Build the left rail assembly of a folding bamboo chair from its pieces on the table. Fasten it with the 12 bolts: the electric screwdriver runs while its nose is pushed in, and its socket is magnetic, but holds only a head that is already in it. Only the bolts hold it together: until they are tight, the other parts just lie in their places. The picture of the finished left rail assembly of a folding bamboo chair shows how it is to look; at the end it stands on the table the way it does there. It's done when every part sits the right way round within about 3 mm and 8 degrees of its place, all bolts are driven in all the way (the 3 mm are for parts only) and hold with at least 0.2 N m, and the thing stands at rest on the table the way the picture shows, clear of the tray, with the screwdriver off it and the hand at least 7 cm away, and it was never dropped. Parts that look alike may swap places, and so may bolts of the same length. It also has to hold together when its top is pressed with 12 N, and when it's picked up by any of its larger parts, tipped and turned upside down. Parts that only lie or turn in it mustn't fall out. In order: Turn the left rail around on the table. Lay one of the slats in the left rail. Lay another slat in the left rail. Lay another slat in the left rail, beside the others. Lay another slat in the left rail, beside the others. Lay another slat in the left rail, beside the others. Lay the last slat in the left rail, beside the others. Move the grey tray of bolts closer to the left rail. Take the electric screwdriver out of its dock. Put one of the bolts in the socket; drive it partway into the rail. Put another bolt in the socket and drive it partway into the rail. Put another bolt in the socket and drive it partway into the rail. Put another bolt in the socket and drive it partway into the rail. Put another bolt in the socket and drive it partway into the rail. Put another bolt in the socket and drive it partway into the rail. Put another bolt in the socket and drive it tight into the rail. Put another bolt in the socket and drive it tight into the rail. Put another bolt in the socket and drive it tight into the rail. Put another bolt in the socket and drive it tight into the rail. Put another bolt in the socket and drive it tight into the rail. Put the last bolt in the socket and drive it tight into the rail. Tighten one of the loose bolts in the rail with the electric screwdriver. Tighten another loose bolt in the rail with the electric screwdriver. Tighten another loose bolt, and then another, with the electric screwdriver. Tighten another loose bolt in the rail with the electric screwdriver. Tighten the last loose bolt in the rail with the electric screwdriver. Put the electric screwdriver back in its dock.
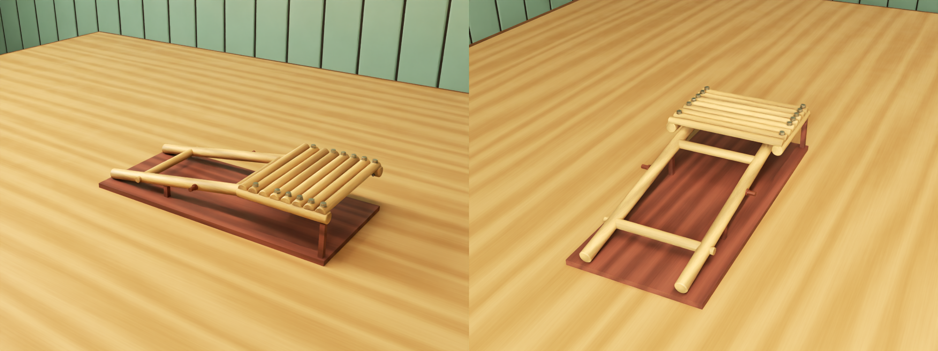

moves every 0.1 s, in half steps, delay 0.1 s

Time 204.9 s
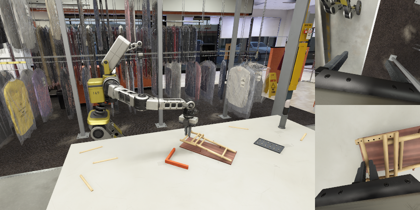C520 R549645498500600501584500446011e477584489 L455558718500600500474500597110e389528703

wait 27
R500498500
R500494500
R502490498498500496500
R504486496496500494500
R510484492492502488500
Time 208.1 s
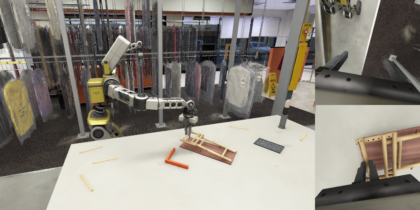C520 R549643498502600500584498446011e477583488 L455558718500600500474500597110e389528703

R514484488488504482500
R516484484484502478500
R520484480480502474500
R522486482480504472500
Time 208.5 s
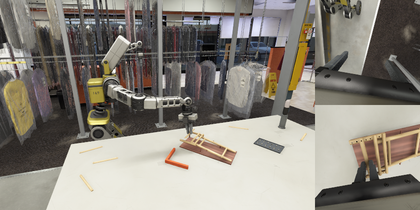C520 R553639494519597487581477446011e473581484 L455558718500600500474500597110e389528703

R518488484484504476500
R514492488488502482500
R510494492490500488500
R506498496494500494500
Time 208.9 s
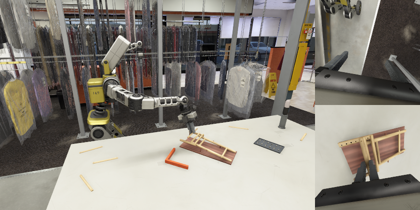C520 R556637492532592478576461447011e470581482 L455558718500600500474500597110e389528703

hold
R500500500
hold
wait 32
R500504500
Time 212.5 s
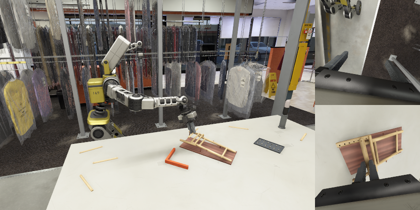C520 R556637491533591476575459448011e470581481 L455558718500600500474500597110e389528703

R500508502
R498514502
R498518500500500498500e500498500
R500520498 Le500500500
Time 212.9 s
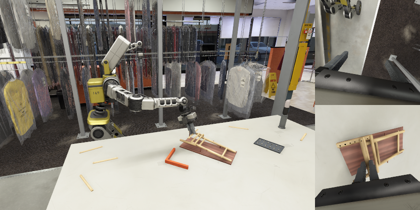C520 R556639491533591476575459448011e470582482 L455558718500600500474500597110e389528703

R502520500e502502502
R500518500
R502510500
R500510500
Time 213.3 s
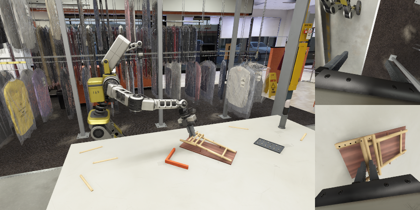C520 R556643491534591476574459448011e470582482 L455558718500600500474500597110e389527704

R500504500
hold
hold
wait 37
R500500500500500500507
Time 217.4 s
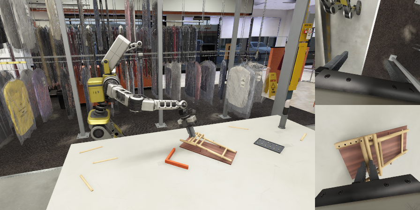C520 R556644491534591476575459448011e470582482 L455558718500600500474500597110e389527704

hold
hold
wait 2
R498496502
R498492502
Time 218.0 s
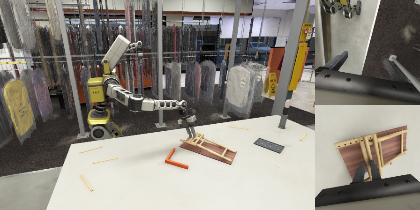C520 R556644491534591476575459448018e470582482 L455558718500600500474500597110e389527704

R498480500
R496472500500502500500
R484466496502504502500
R468468490506508504540
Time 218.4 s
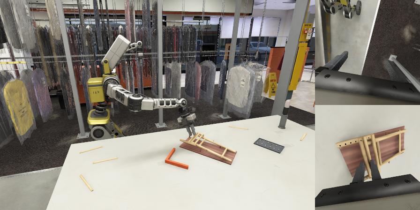C520 R555639491534591476574459447018e468581480 L455558718500600500474500597110e389527704

R450472482510512504540
R432480476510516506540
R414492474512518508516
R406500472516520508500
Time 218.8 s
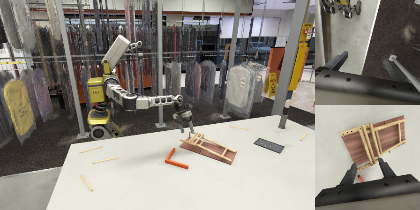C520 R545634488529593479570464439063e461578475 L455558718500600500474500597110e389527704

R402502472516522508500
R402502474514524510500
R406500476514522512500
R408502476514522512500
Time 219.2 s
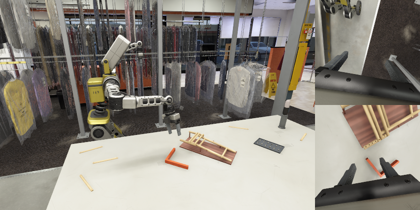C520 R521634481519597486559477423070e440573466 L455558718500600500474500597110e389527704

R406504472514524510500e424484486
R402506470512524510500
R400506472512522512500
R404504476512522512500
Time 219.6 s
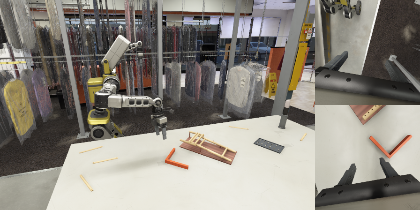C520 R500634474509599493546489412070e423569464 L455558718500600500474500597110e389528704

R418502478510518510500
R434500480508516510500e450494506
R452500486504512508500
R472498492502506504500
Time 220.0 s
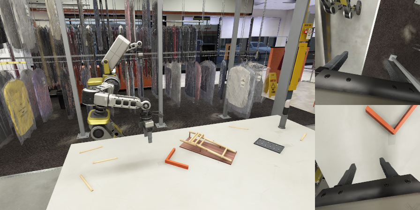C520 R484635470502600499535498406070e412566465 L455558718500600500474500596110e389528704

R486498496502502502500
hold
hold
hold
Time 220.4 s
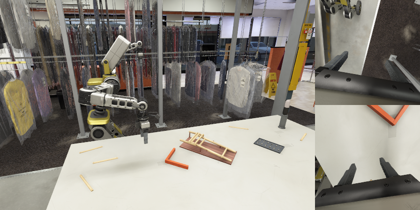C520 R480634469500600500532500405070e409566465 L455558718500600500474500597110e389528703

hold
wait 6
B494500500
B482500500
B468500500
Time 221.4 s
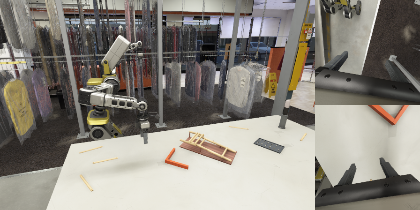C520 R478635468500600500532500405070e406566464 L453558717499600500474500597110e386528703

B456500500
B448500501
R500500500 B442500501
L498500500 B440500500
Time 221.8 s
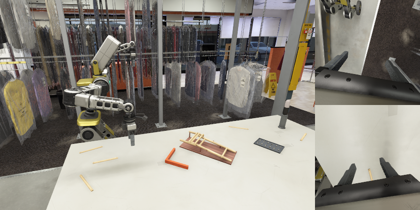C520 R459634463500600500532500405070e391566460 L434558712499600500474500596110e371528699

B441500500
B445500501
B452500501
R500500500 L502500500 B462500500
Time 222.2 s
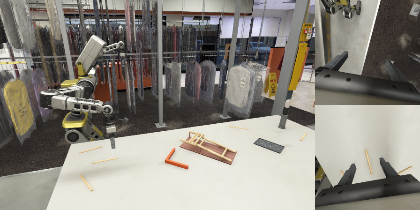C520 R434634457501600500533500405070e366566454 L408558706500600500473500596110e345528692

B474500500
B487500500
hold
hold
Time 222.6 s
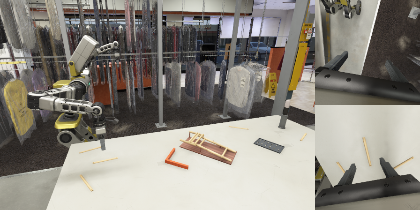C520 R425634454501600500533500405070e354566450 L398557703500600500474500596110e333528689

hold
hold
hold
hold
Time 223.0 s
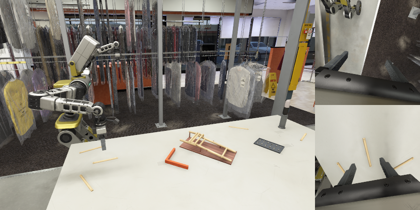C520 R425634455500600500533500405070e354566451 L399558703500600500474500596110e333528689

hold
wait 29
R504504502500500500460
R510510504500500500460
R520520506500500500461
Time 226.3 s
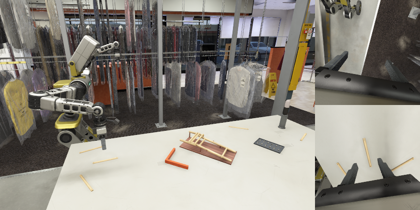C520 R426635455500600500533500405043e355566450 L399558703500600500474500596110e333528689

R534530508
R544540512
R550550516
R548554518
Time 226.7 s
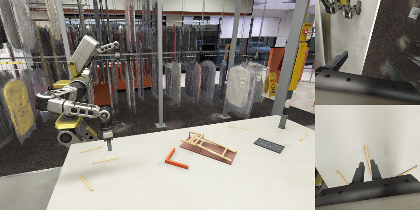C520 R435644458500600500533500405019e366569449 L399558703500600500474500596110e333528689

R540554514
R530546510
R516538506
R506528502
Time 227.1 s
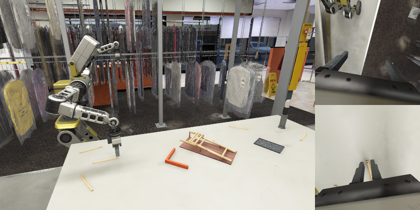C520 R442654460500600500533500405019e375571450 L399558703500600500474500596110e333528689

R500518500
R498510502
hold
R500500500
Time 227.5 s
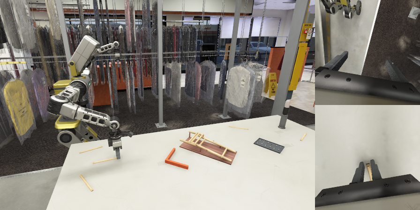C520 R442657460500600500532500405019e377572450 L399558703500600500474500596110e333528689

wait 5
R500502500
R500506500
R500508500
R500508500
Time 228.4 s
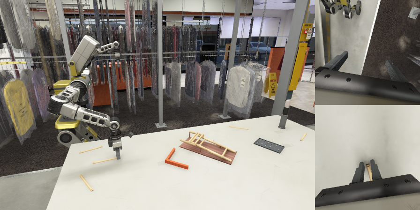C520 R442658460500600500532500405019e377572450 L399558703500600500474500596110e333528689

R500508500
R498508500
R500500500
hold
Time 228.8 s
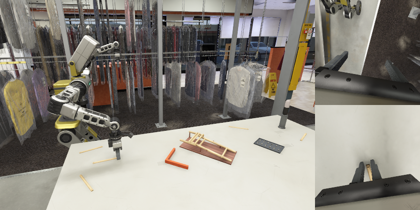C520 R442659460500600500533500405019e378572450 L399558703500600500474500596110e333528689

hold
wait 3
R500500502500500500497
hold
R500500500500500500497
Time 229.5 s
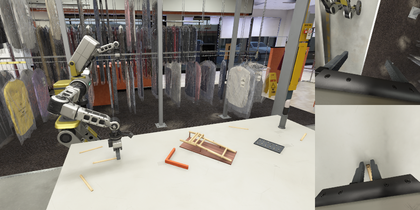C520 R442659461500600500532500405016e378572450 L399558703500600500474500596110e333528689

hold
R500500500500500500497
hold
R500500500500500500497
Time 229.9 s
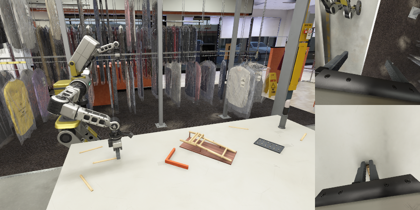C520 R442659460500600500532500405011e378572450 L399558703500600500474500596110e333528689

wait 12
R498494500
R498486500
R498470500
R500452500
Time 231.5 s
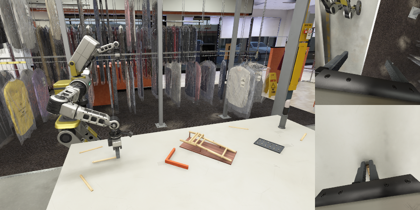C520 R442655460501600500532500405011e376571450 L399558703500600500474500596110e333528689

R502434500
R510426504500498500500
R522430508500494500500
R536444516500488502500
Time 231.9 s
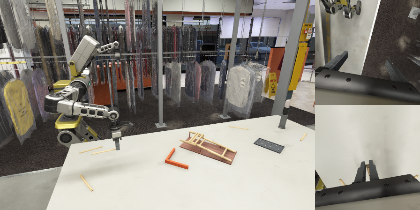C520 R443641461501600500534500406011e373570449 L399558703500600500474500596110e333528689

R554462524500480502500
R568482532500476500500
R582498536500472500500
R590504538500470500500
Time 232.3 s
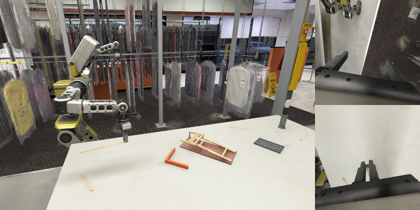C520 R458635468500600500551500414011e388575452 L399558703500600500474500596110e333528689

R594504540500468500500
R594504538500468498500
R590504538500470498500e586514550
R586504536498470498500
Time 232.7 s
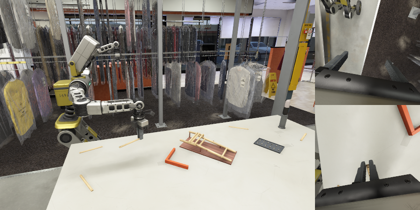C520 R479636477500600501570501429011e408580462 L399558703500600500474500596110e333528689

R576504532498472498500
R562502526500478500500
R544502518500486498500
R526502512498492498500
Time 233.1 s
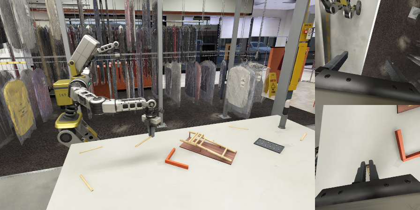C520 R492636483499600501581501441011e419581472 L399558703500600500474500596110e333527689

R510500506
hold
hold
hold
hold
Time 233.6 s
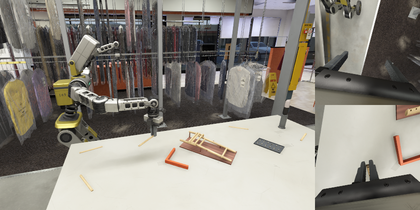C520 R494636484500600500582500443011e422581475 L399558703500600500474500596110e333527689

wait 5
B501500500
B507500500
B517500500
R504502500 B528500500
B538500500
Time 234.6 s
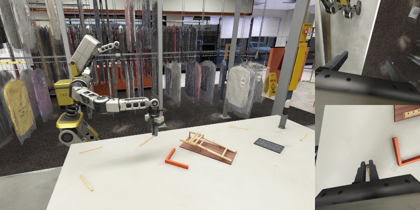C520 R497636485501600500582500443011e425581476 L402557704500600500474500596110e336527690

B547500500
B554500501
B560500501
B563500500
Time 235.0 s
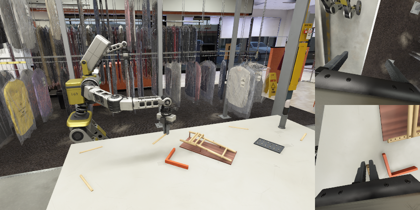C520 R517636490500600500582500443011e445581481 L421558709500600500473500596110e355527695

B564500500
B563500500
B561500500
B557500500
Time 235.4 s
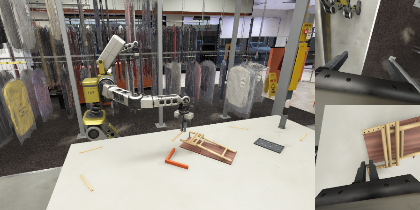C520 R544636497500600500582500443011e473581488 L449558717500600500473500596110e383527702

B550500501
R498500500 B542500501
B533500500
B523500500
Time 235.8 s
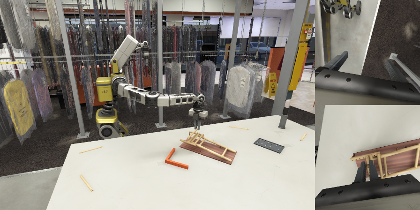C520 R567636504500600500582500443011e495581494 L471558723499600500473500596110e405527708

B512500500
hold
hold
hold
